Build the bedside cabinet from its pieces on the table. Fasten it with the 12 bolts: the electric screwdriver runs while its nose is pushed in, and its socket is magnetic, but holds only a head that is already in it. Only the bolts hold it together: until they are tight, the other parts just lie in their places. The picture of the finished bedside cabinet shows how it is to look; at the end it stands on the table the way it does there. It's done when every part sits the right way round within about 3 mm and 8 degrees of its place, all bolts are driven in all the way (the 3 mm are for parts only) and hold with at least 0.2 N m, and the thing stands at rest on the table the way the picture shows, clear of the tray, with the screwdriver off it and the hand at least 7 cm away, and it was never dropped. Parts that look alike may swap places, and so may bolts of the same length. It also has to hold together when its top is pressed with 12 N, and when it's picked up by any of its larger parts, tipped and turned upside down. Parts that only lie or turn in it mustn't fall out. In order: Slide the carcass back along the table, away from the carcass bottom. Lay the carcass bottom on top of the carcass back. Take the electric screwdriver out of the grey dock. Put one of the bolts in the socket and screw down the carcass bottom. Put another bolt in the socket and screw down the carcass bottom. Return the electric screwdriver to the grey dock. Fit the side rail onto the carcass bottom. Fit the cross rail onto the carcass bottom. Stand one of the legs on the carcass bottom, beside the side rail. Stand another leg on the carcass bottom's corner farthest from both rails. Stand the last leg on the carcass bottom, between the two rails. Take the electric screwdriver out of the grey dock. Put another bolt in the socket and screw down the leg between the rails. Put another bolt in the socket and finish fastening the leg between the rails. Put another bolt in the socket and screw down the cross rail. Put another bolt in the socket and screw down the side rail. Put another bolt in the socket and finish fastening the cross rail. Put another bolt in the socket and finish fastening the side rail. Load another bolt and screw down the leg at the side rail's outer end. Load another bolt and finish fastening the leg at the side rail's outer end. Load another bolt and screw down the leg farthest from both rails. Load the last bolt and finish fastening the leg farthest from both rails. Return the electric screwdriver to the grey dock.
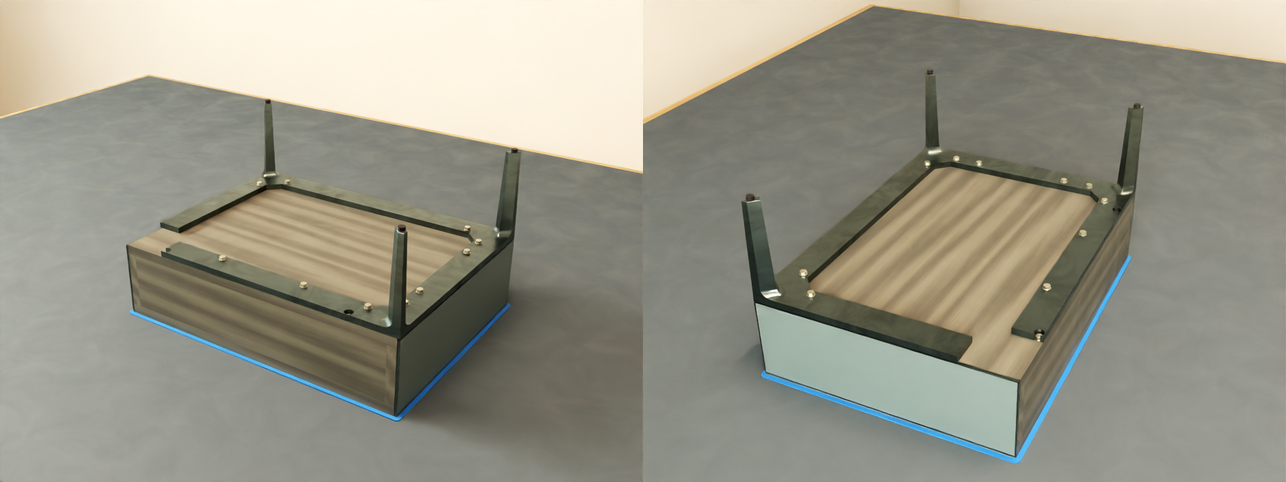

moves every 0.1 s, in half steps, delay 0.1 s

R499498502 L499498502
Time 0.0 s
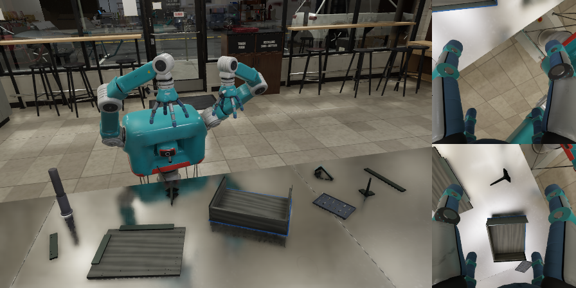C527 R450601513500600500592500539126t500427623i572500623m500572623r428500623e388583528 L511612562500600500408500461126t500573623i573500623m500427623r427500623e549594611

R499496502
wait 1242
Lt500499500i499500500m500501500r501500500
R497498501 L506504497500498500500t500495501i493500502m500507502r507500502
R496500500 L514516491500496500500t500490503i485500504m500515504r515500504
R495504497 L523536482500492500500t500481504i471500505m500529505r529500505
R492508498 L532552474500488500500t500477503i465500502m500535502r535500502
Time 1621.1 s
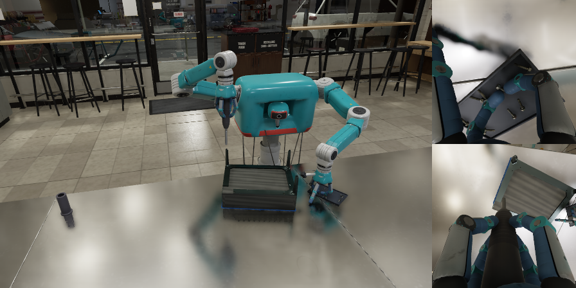C527 R506601521500600500589500454025t500481622i518500622m500519622r481500622e459581564 L613697512501600499427501569005t500509610i595500610m500491610r404500609e664626561

Rt498526484i471497481m492466476r536497473
Rt498526484i471497481m492466476r536497473 Lm500494504
Rt498526484i471497481m492466476r536497473 L501502503
Rt498526483i471497481m492466475r536497472 L500498504t500505505
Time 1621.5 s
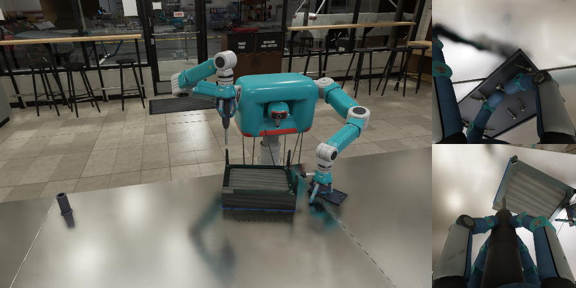C527 R506602521500600500589500454025t500481622i518500622m500519622r481500622e459581564 L613697512500600499427501569007t500510611i595500610m500490611r404500609e664626561

Rt498526483i471497481m492466475r536497472 L502500505m500494504
Rt498526484i471497481m492466475r536497472 L502506505
Rt498526484i471497481m492466476r536497473 Lt500504503
Rt498526484i471497481m492466476r536497473 L502508505t500496501i501500499m500505501
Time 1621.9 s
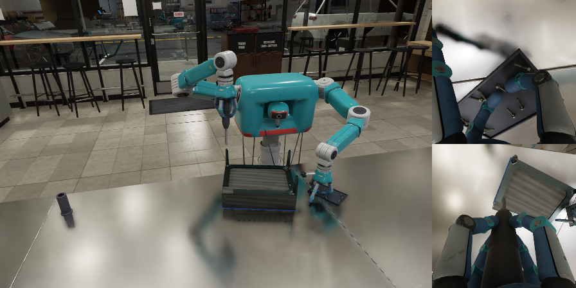C527 R506601521500600500589500454025t500481622i518500622m500519622r481500622e459581564 L613697512500600499427501569010t500511612i595500609m500488612r404500609e664625561

Rt498526484i471497481m492466475r536497472 Lt500494500m500506500
Rt498526483i472497481m492466475r536497472 Lt500494499m500506499
Rt498526483i472497481m492466475r536497472 Lt500496500m500506500
Rt498526484i471497481m492466476r536497473 Lt500499499m500502498
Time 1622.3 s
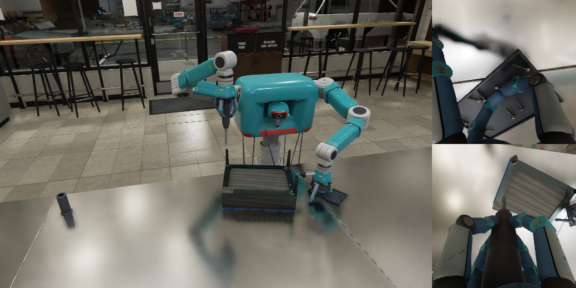C527 R506602521500600500589500454025t500481622i518500622m500519622r481500622e459581564 L613697513500600499427501569000t500505611i595500610m500493611r404500609e664626561

Rt498526484i471497481m492466475r536497472 Lt500497498i499500500m500505497r504500503
Rt498526484i471497481m492466475r536497472 L501504503i497500502m500505496r505500504
Rt498526484i471497481m492466475r536497472 L501500503i497500503r505500504
Rt498526484i471497481m492466476r536497473 L502494501i498500501r505500504
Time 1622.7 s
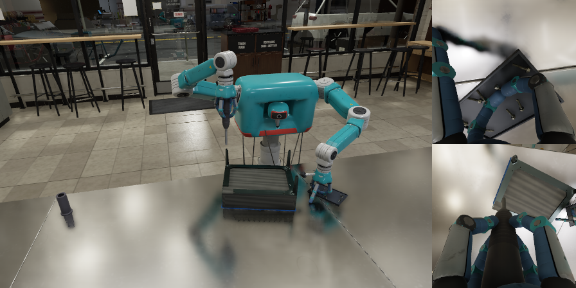C527 R506602521500600500589500454025t500481622i518500622m500519622r481500622e459581564 L613698513500600499427501569000t500505610i591500613m500493610r407500611e664626561

Rt498526484i471497481m492466476r536497473 L502488501i499500501r505500504
Rt498526483i472497481m492466475r536497472 L502480501t500497498r506500504
Rt498526483i472497481m492466475r537497472 L500476500t500497498i495500503m500506496r506500504
Rt498526484i471497481m492466475r536497472 L500476500t500496497i496500503m500507495r506500504
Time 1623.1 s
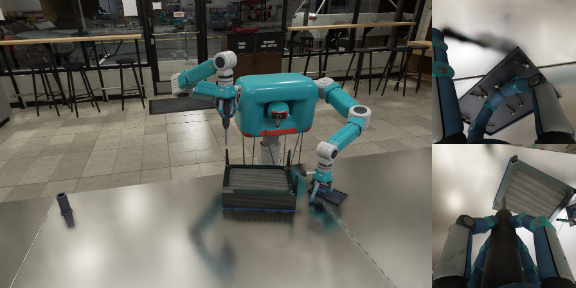C527 R506601521500600500589500453025t500481622i518500622m500519622r481500622e459581564 L614695512500600500427501569000t500504611i589500615m500494611r414500616e665624560

Rt498526484i471497481m492466475r536497472 L499474502i496500502r506500503
Rt498526484i471497481m492466475r536497473 L501478503i495500503r506500503
Rt498526484i471497481m492466476r536497473 L502488501i496500502r505500503
Rt498526484i471497481m492466476r536497473 Li495500503r505500502
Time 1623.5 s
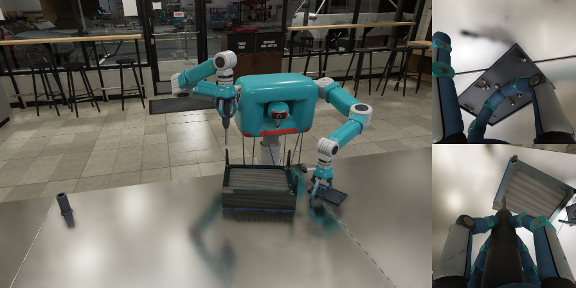C527 R506601521500600500589500454025t500481622i518500622m500519622r481500622e459581564 L614691512501600500427501569000t500504611i583500618m500494611r421500620e665622560

Rt498526483i471497481m492466475r536497472 L499496502i495500503r504500502
Rt498526483i472497481m492466475r536497472
Rt498526484i472497481m492466476r536497473
Rt498526484i471497481m492466476r536497473
Rt498526484i471497481m492466475r536497472
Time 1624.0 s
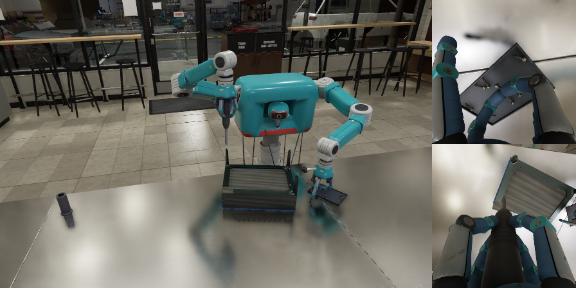C527 R506601521500600500589500454025t500481622i518500622m500519622r481500622e459581564 L614691512501600500427501569000t500504611i578500621m500494611r425500622e665622560

Rt498526483i471497481m492466475r536497472
Rt498526483i472497481m492466475r536497472
Rt498526484i472497481m492466476r536497473
Rt498526484i472497481m492466476r536497473
Rt498526484i471497481m492466475r536497472
Rt498526483i471497481m492466475r536497472
Rt498526483i472497481m492466475r536497472
Rt498526484i472497481m492466476r536497473
Rt498526484i472497481m492466476r536497473
Rt498526484i472497481m492466475r536497472
Rt498526483i472497481m492466475r536497472
Rt498526483i472497481m492466475r536497472
Rt498526484i472497481m492466476r536497473
Rt498526484i472497481m492466476r536497473
Rt498526484i472497481m492466475r536497472
Rt498526483i472497481m492466475r536497472
Rt498526483i472497481m492466475r536497472e498488508
Rt498526484i472497481m492466476r536497473e498476517
Rt498526484i472497481m492466476r536497473e499470520
Rt498526483i472497481m492466475r536497472e500472518
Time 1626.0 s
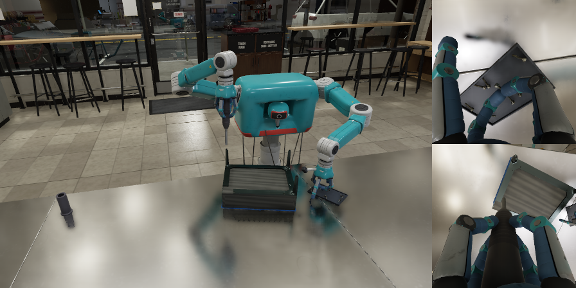C527 R506602521500600500589500454025t500481622i518500622m500519622r481500622e458577567 L614691512501600500427501569000t500504611i578500621m500494611r425500622e665622560

Rt498526483i472497481m492466475r536497472e500472518
Rt498526483i472497481m492466475r536497472e502474517
Rt498526483i472497481m492466475r536497472e502474517
Rt498526483i472497481m492466475r536497472e503476515
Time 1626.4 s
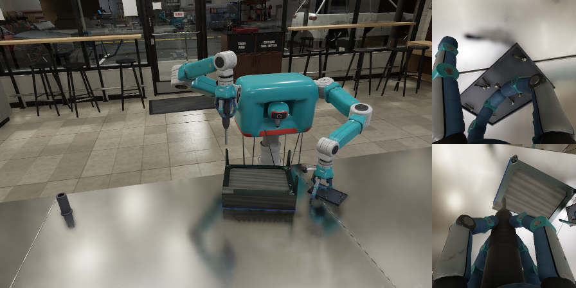C527 R506602521500600500589500454025t500481622i518500622m500519622r481500622e459571570 L614691512501600500427501569000t500504611i578500621m500494611r425500622e665622560

Rt498526484i472497481m492466476r536497473
Rt498526484i472497481m492466476r536497473
Rt498526484i472497481m492466475r536497472
Rt498526483i472497481m492466475r536497472
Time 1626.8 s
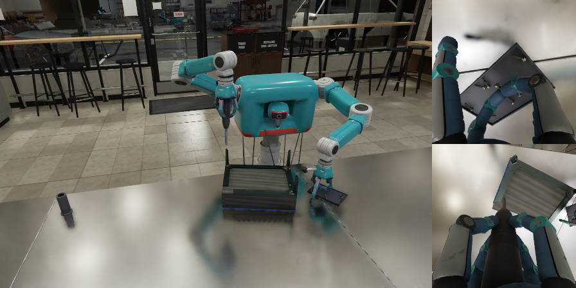C527 R506602521500600500589500454025t500481622i518500622m500519622r481500622e459569571 L614691512501600500427501569000t500504611i578500621m500494611r425500622e665622560

Rt498526483i472497481m492466475r536497472
Rt498526483i472497481m492466475r536497472
Rt498526484i472497481m492466476r536497473
Rt498526484i472497481m492466475r536497472
Rt498526484i472497481m492466475r536497472
Rt498526483i472497481m492466475r536497472
Rt498526483i472497481m492466475r536497472
Rt498526483i472497481m492466475r536497472
Rt498526484i472497481m492466476r536497473
Rt498526484i472497481m492466475r536497472
Rt498526484i472497481m492466475r536497472 L501494503499502502500
Rt498526483i472497481m492466475r536497472 L500486504
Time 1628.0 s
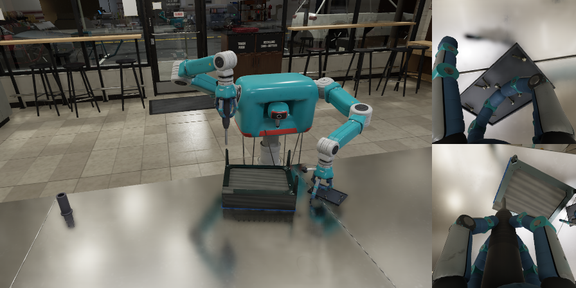C527 R506601521500600500589500454025t500481622i518500622m500519622r481500622e459569571 L614691512500600500428500569000t500504611i578500621m500494611r425500622e666622560

Rt498526483i472497481m492466475r536497472 L499478506496506507500
Rt498526483i472497481m492466475r536497472 L498474508492510516500
Rt498526484i472497481m492466476r536497473 L500476509488514523500
Rt498526484i472497481m492466475r536497472 L501476512486516527500
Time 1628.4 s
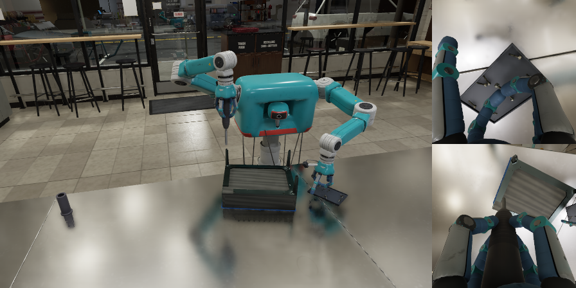C527 R506601521500600500589500454025t500481622i518500622m500519622r481500622e459569571 L613687513492600495432498573000t500504611i578500621m500494611r425500622e670621561

R504496502500498500500t498526484i472497481m492466475r536497472 L500472513486516527500
R513500500500494496500t498526483i472497481m492466475r536497472 L502472514488518528500
R531504496500488491500t498526483i472497481m492466475r536497472 L502472513487518529500
R550510495501482489500t498526483i472497481m492466475r536497472 L502474513485516528500
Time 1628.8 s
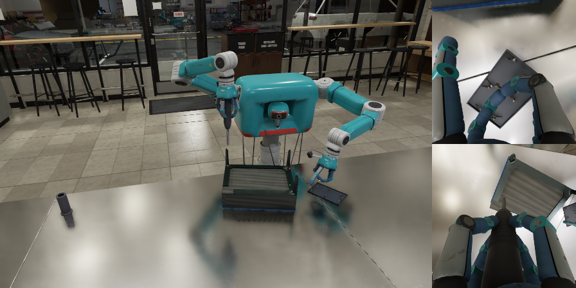C527 R510603520503600500591497458025t500481622i518500622m500519622r481500622e460570570 L613681516468594487444492583000t500504611i578500621m500494611r425500622e686622568

R565512491501478485500t498526484i472497481m492466475r536497472e521498477 L501474512486518527500
R574514489500474482500t498526484i472497481m492466475r536497472 L501472512486518527500
R577516486501472480500t498526483i472497481m492466475r536497472 L501472512486518527500
R578518484501472480500t498526483i472497481m492466475r536497472 L502474510486518527500
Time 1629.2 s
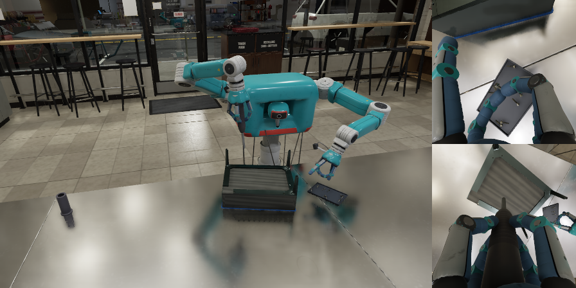C527 R526607517516599503596486476025t500481622i518500622m500519622r481500622e466570563 L613675518448583483458492590000t500504610i578500621m500494611r425500622e695626575

R580518485501472480500t498526483i472497481m492466475r536497472 L500474509487516529500
R579516487501472480500t498526484i472497481m492466475r536497472e539512464 L497472510487516529500
R577516486501472480500t498526484i472497481m492466475r536497472 L496472512486518527500
R574518484501472480500t498526484i472497481m492466475r536497472 L497474510486518527500
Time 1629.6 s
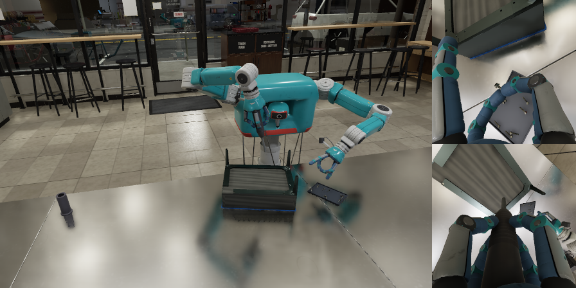C527 R544612514529595510596472496025t500481622i518500622m500519622r481500622e474574555 L612670520429568483471494596000t500504610i578500621m500494611r425500622e700632581

R575522482501472480500t498526484i472497481m492466475r536497472 L498476508486516527500
R578522484499472479500t498526484i472497481m492466475r536497472 L500480509487514525500
R578522489501470480500t498526484i472497481m492466475r536497472e552526466 L501482507489512521500
R574520491501472480500t498526484i472497481m492466475r536497472 L500486504493510514500
